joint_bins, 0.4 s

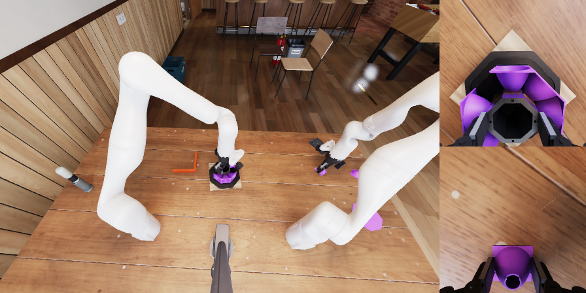R joints -41 40 -12 112 17 29 51, 409 -554 24, 0 0 -100, 55 -83 0, 45. L joints 22 41 -41 104 35 49 47, 352 -1 92, 0 0 -100, -79 61 0, 59. Camera -85 4 819, 62 3 -79, 5 -100 0

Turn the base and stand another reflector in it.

128 128 128 128 128 128 128 121 126 130 123 128 133 130 145 145
